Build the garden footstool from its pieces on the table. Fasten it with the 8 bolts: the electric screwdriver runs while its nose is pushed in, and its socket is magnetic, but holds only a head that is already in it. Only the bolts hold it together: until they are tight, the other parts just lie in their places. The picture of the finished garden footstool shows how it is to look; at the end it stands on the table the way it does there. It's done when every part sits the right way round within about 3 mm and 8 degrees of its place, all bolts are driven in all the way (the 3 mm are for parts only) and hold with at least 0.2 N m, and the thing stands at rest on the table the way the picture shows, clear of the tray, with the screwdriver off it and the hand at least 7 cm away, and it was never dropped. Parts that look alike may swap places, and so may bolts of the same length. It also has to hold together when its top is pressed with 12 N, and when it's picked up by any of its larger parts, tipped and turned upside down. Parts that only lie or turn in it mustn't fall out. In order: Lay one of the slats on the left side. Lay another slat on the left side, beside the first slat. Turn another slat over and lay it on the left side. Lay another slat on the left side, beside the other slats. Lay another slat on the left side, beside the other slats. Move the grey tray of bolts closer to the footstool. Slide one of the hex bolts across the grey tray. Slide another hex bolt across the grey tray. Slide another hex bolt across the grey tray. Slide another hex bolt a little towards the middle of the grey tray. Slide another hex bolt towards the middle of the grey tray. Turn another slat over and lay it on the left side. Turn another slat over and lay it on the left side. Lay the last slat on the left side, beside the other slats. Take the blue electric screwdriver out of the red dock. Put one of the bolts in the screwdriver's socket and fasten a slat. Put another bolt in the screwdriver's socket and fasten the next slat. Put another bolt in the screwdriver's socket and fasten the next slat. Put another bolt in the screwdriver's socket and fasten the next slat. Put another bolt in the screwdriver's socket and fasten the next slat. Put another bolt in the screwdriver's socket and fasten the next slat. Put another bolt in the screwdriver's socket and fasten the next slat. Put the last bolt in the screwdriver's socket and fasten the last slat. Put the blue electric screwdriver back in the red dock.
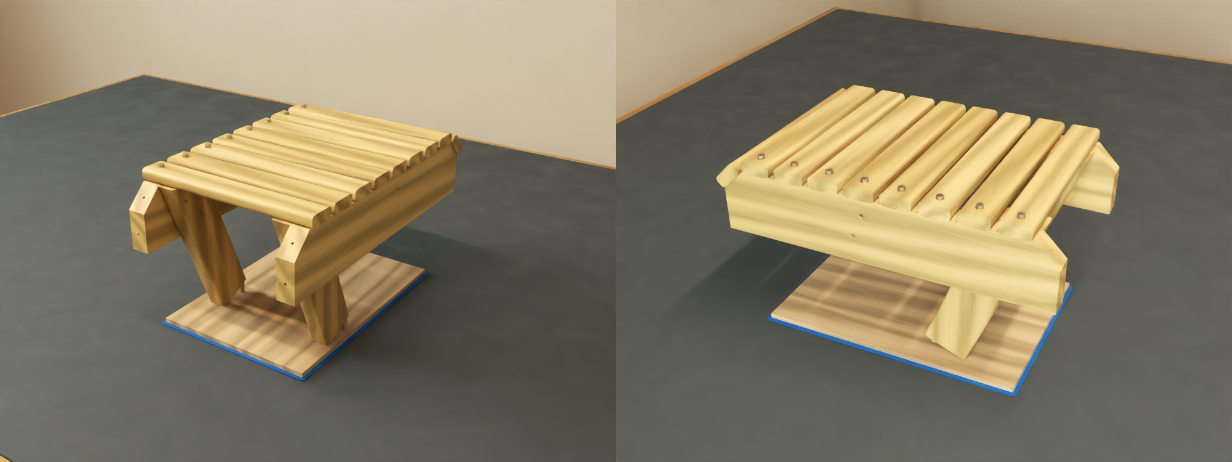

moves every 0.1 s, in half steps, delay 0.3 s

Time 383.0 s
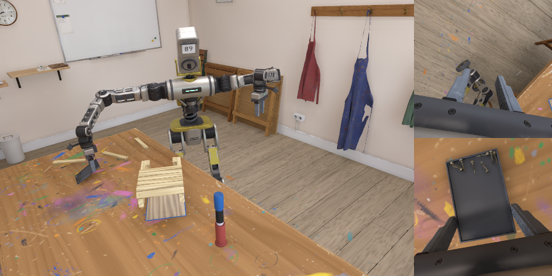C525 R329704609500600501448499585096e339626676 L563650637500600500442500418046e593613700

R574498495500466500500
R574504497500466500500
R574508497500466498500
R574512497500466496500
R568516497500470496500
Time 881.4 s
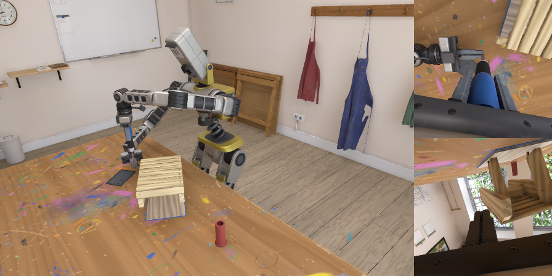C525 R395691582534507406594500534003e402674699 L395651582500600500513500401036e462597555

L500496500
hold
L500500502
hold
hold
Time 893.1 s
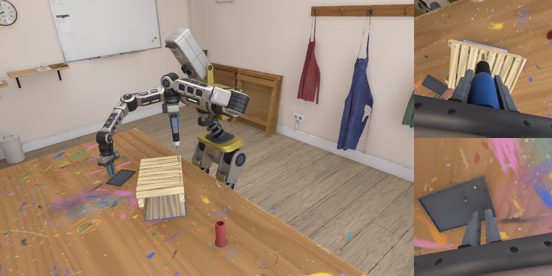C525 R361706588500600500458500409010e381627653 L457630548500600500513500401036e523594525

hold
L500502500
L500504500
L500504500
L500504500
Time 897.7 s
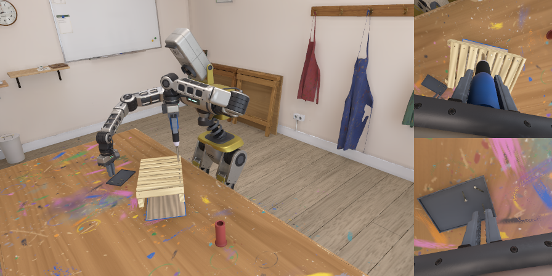C525 R361706588500600500458500409010e381627653 L457630548500600500513500401036e523594525

hold
L500502502
L502502502
L502504500
L500504500
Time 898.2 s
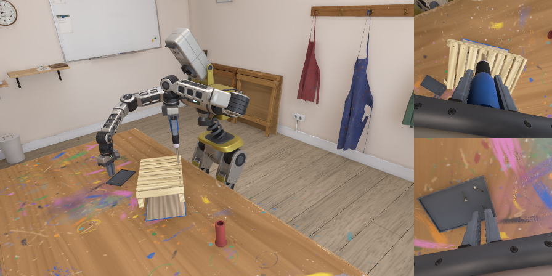C525 R361706588500600500458500409010e381627653 L457632548500600500513500401036e523595524

L500502500
hold
hold
hold
hold
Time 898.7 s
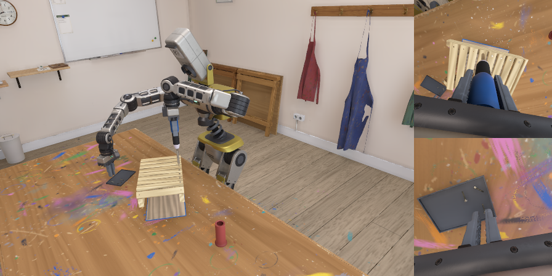C525 R361706588500600500458500409010e381627653 L457633548499600500513500401036e523595524

hold
L500500500
L500504500
L500506500
hold
L500502500
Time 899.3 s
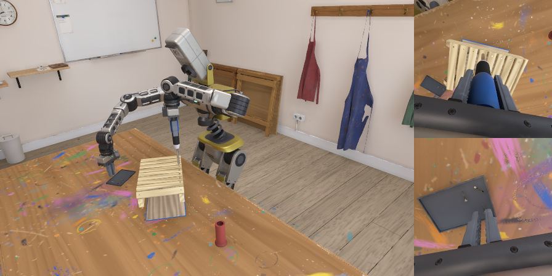C525 R361706588500600500458500409010e381627653 L457633548499600500513500401036e523595524

L500504500
L500504500
L502504500
hold
L500504500
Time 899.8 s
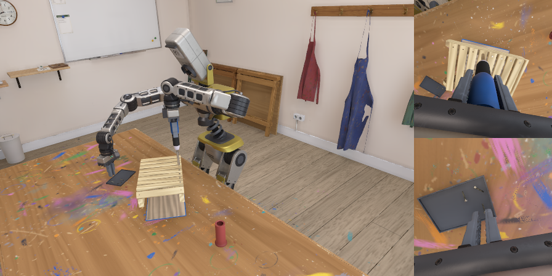C525 R361706588500600500458500409010e381627653 L457635548500600500513500401036e523596524

L500506498
hold
L500506498
hold
L500506500
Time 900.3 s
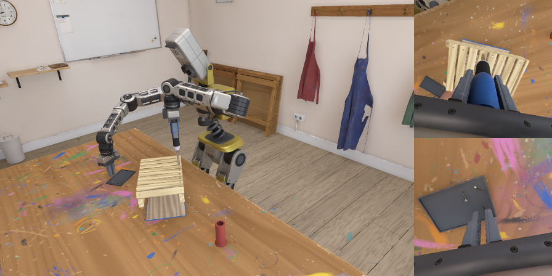C525 R361706588500600500458500409010e381627653 L457635548499600500513500401036e523596524

hold
hold
hold
hold
hold
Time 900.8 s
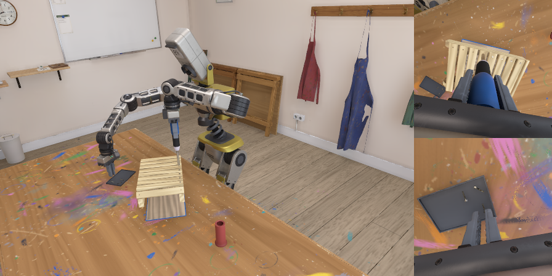C525 R361706588500600500458500409010e381627653 L457636548499600500513500401036e523597524

hold
Le477560482
L500506498
hold
hold
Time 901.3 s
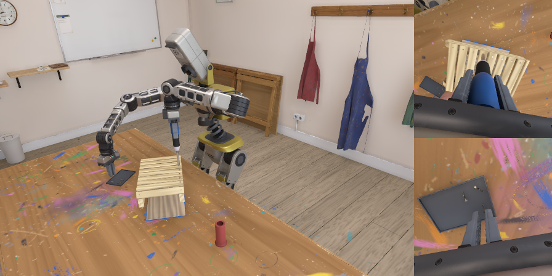C525 R361706588500600500458500409010e381627653 L457636548499600500513500401036e523597524

hold
L500506500
hold
hold
L500506498
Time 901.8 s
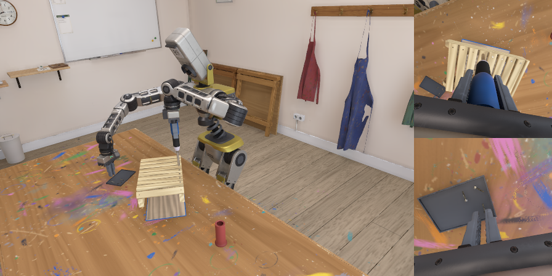C525 R361706588500600500458500409010e381627653 L457636548499600500513500401036e520604521

hold
L500506498
L500508500
hold
hold
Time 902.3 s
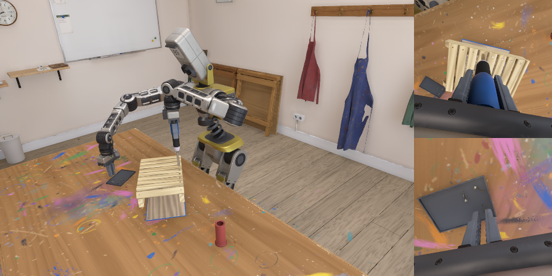C525 R361706588500600500458500409010e381627653 L457636548499600500513500401036e520604521

hold
hold
hold
L500508498
hold
